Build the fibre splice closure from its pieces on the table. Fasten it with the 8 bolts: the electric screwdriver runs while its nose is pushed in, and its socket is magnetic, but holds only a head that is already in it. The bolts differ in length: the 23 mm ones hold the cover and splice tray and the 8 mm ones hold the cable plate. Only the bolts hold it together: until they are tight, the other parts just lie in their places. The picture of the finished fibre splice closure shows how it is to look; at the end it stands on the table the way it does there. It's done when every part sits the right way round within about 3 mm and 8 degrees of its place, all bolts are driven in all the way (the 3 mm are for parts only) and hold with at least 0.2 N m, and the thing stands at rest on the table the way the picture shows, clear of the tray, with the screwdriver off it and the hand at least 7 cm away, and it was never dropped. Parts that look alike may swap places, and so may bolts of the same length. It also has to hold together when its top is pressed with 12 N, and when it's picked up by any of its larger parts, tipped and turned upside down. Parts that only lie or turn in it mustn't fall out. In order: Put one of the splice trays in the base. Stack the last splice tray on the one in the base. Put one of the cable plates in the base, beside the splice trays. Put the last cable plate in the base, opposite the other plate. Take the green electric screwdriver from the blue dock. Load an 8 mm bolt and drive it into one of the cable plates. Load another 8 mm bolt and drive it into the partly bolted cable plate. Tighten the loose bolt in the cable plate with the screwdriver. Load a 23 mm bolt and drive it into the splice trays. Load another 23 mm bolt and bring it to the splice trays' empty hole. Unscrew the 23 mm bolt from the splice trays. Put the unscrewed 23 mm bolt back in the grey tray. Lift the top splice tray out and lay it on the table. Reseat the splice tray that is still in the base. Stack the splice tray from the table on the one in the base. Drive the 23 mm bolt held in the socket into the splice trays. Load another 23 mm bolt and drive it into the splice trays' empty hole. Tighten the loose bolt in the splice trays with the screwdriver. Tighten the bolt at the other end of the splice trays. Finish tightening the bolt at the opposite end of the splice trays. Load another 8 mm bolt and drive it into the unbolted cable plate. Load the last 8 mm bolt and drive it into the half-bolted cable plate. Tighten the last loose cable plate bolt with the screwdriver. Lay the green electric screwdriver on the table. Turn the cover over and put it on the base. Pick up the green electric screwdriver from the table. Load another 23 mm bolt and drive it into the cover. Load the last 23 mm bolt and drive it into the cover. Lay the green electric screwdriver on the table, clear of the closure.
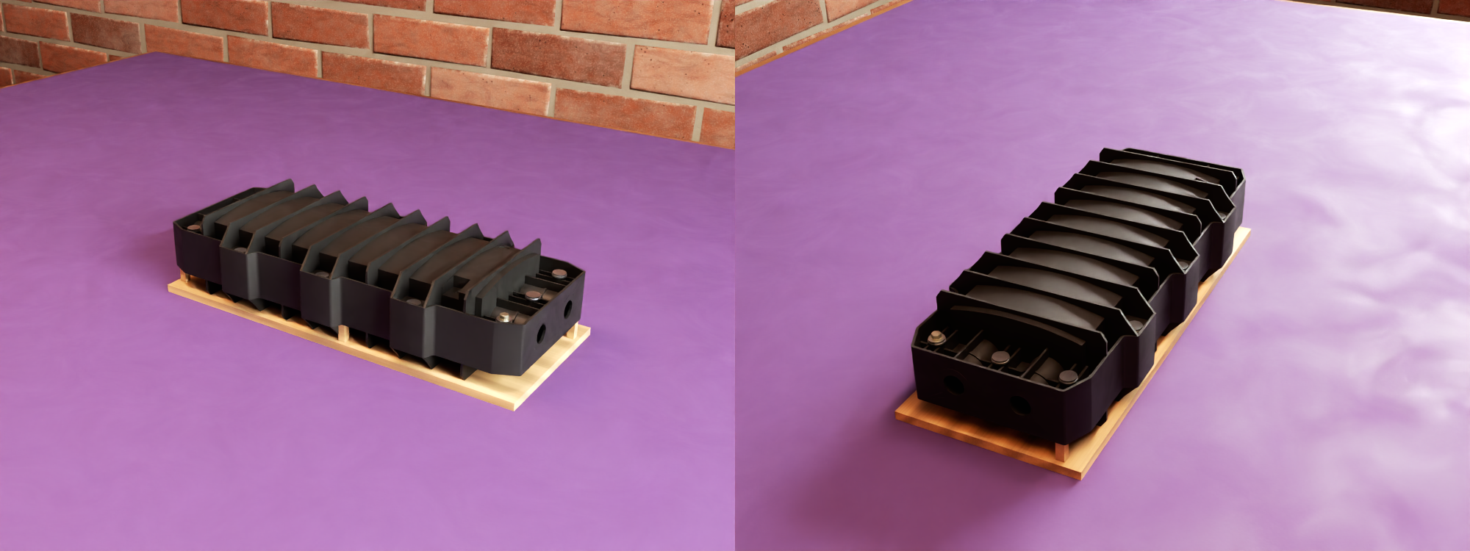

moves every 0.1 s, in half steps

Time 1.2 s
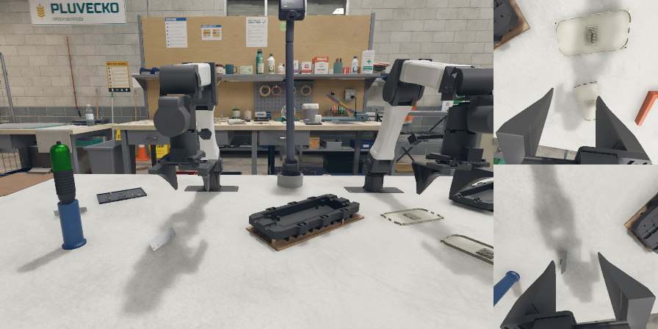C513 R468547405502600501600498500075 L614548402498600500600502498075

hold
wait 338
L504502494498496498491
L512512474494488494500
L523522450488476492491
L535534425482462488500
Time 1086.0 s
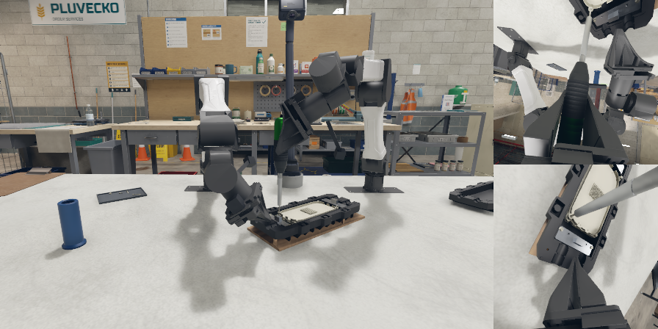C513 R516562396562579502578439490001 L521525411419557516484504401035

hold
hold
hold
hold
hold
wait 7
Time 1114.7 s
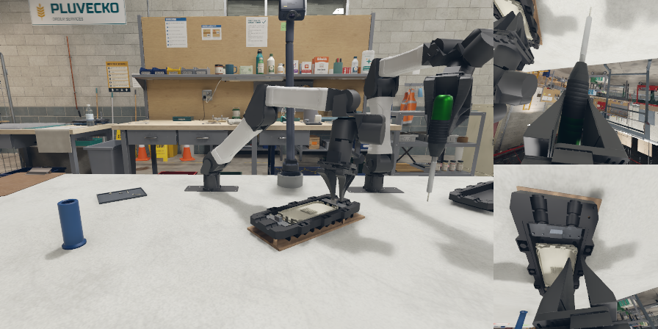C513 R564557421490597479585497447018 L607513397443560444572504431035

hold
hold
hold
hold
hold
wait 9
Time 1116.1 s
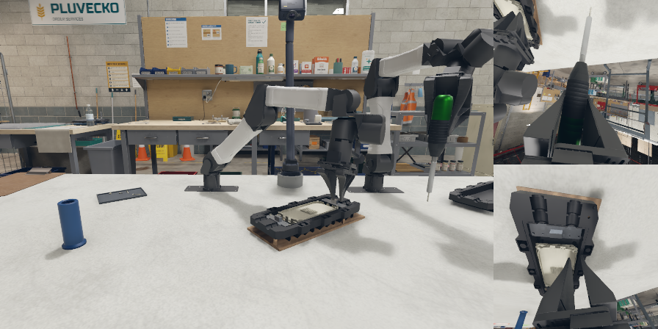C513 R564557421490597479585497447018 L607513397443560444572504431035

hold
hold
hold
hold
hold
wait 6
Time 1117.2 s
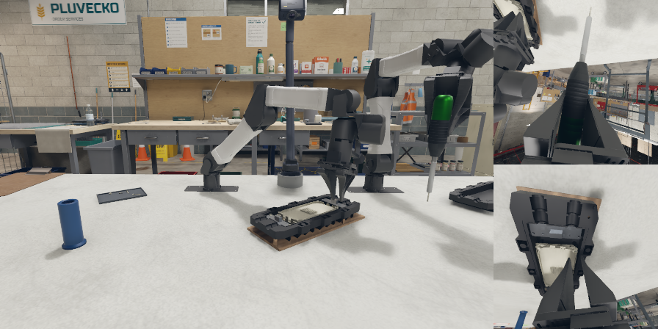C513 R564557421490597479585497447018 L607513397443560444572504431035

hold
hold
hold
hold
hold
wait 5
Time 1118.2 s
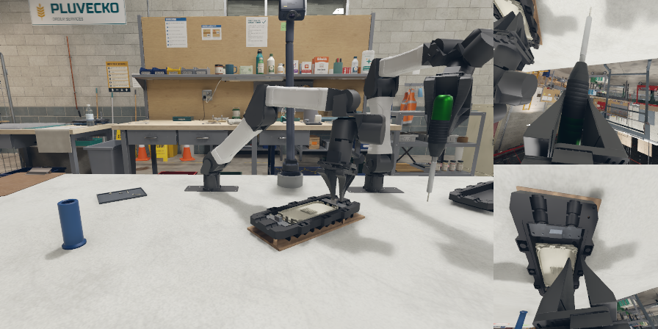C513 R564557421490597479585497447018 L607513397443560444572504431035

hold
hold
hold
hold
hold
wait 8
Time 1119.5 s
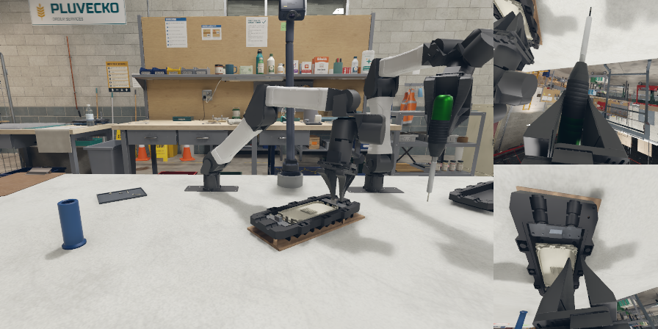C513 R564557421490597479585497447018 L607513397443560444572504431035

hold
hold
hold
hold
hold
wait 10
